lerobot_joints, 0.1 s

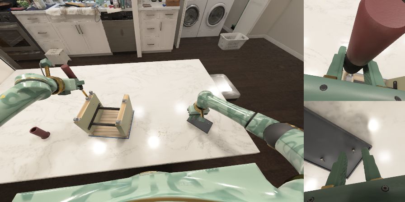R joints 36 44 -55 82 80 -90 -121, 435 -319 36, 0 1 -100, 3 100 1, 26. L joints 39 60 -41 111 54 -63 56, 565 322 300, 78 -11 -62, -14 -99 0, 29. Torso joints 411. Base. Camera 116 -8 680, 61 -6 -79, -11 -99 0
{"right_j1.pos": 36.1, "right_j2.pos": 43.7, "right_j3.pos": -55.1, "right_j4.pos": 82.3, "right_j5.pos": 79.6, "right_j6.pos": -89.6, "right_j7.pos": -121.4, "right_grip.pos": 24, "left_j1.pos": 39.4, "left_j2.pos": 60.2, "left_j3.pos": -40.9, "left_j4.pos": 111.4, "left_j5.pos": 54.1, "left_j6.pos": -62.6, "left_j7.pos": 55.9, "left_grip.pos": 27, "t1.pos": 410.7, "forward.pos": 0.0, "left.pos": 0.0, "turn_left.pos": 0.0}

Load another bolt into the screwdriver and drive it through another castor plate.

{"right_j1.pos": 36.2, "right_j2.pos": 43.7, "right_j3.pos": -55.1, "right_j4.pos": 82.3, "right_j5.pos": 79.6, "right_j6.pos": -89.7, "right_j7.pos": -121.4, "right_grip.pos": 24, "left_j1.pos": 39.3, "left_j2.pos": 60.0, "left_j3.pos": -41.1, "left_j4.pos": 111.0, "left_j5.pos": 54.1, "left_j6.pos": -62.4, "left_j7.pos": 55.6, "left_grip.pos": 0, "t1.pos": 410.5, "forward.pos": 0.0, "left.pos": 0.0, "turn_left.pos": 0.0}
